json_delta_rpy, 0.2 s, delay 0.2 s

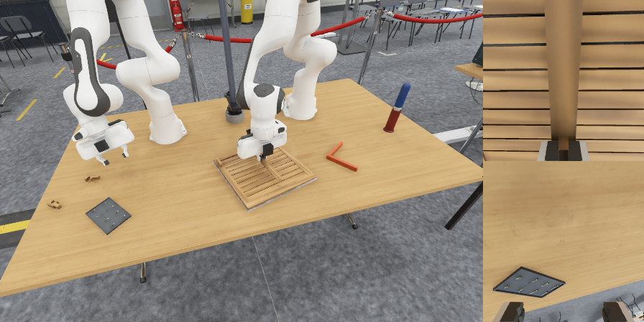R 333 -538 880, 40 24 -88, -2 97 25, 67. L 439 18 836, 2 -2 -100, -24 97 -3, 7. Camera 1155 -205 1467, -74 14 -65, 23 97 -5

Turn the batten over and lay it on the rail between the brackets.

{"right": {"position": {"x": -15.0, "y": -37.8, "z": -8.6}, "rotation": {"roll": -4.8, "pitch": 1.5, "yaw": -3.8}}, "left": {"position": {"x": 0.0, "y": 0.8, "z": -9.4}, "grip": 0.00}}
